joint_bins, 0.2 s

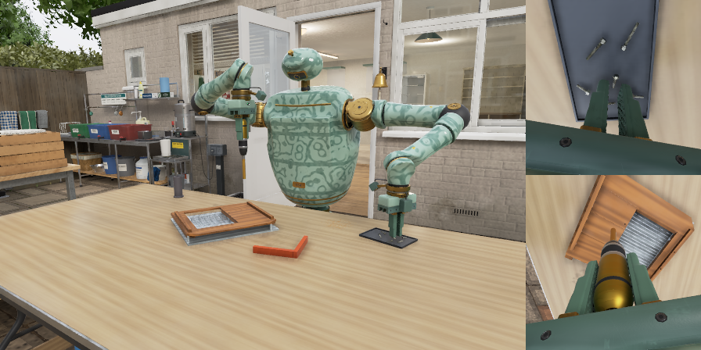R joints 111 16 -75 91 -132 137 106, 476 -38 1079, 0 0 -100, 98 18 0, 31. L joints 44 91 -62 118 97 -76 111, 345 447 786, 0 0 -100, -86 51 0, 12. Torso joints 259. Base. Camera 1456 730 1182, -80 -56 -19, -57 82 -2

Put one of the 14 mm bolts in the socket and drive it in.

128 128 128 128 128 128 128 41 126 125 127 125 124 131 127 28 128 128 128 128
